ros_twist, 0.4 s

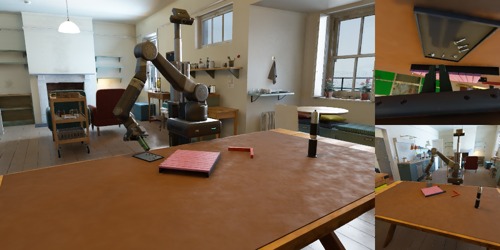R 254 -436 53, 75 20 -63, -41 89 -20, 6. Base. Camera 1463 -921 415, -84 51 -19, 52 85 -1

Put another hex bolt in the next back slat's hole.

twist: {linear: {x: 0.062, y: 0.012, z: 0.057}, angular: {x: -0.81, y: 0.01, z: 0.96}}
gripper: {position: 0.000}
cmd_vel: {linear: {x: 0.000, y: 0.000}, angular: {z: 0.000}}
